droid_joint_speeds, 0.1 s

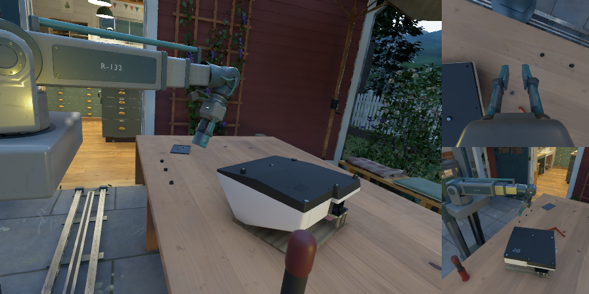R joints -25 90 60 63 1 -113 4, 494 215 947, -36 -15 -92, -38 93 0, 26. Torso joints 668. Base. Camera 261 -583 1163, 35 90 -26, 94 -33 10

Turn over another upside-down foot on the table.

[-0.30, -0.07, 0.017, 0.017, -0.17, 0.00, -0.36, 0.73, 0.000, 0.000, 0.000, 0.00]
